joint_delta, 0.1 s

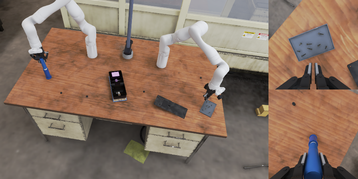R joints -27 25 20 96 -10 60 70, 402 -621 961, 0 0 -100, 34 -94 0, 30. L joints -33 44 19 85 -16 54 11, 450 698 855, 0 0 -100, 71 -71 0, 7. Camera 1488 197 2151, -62 -4 -79, -14 99 5

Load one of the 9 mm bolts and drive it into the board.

R500500500500500500500490 L502502504500496500487502
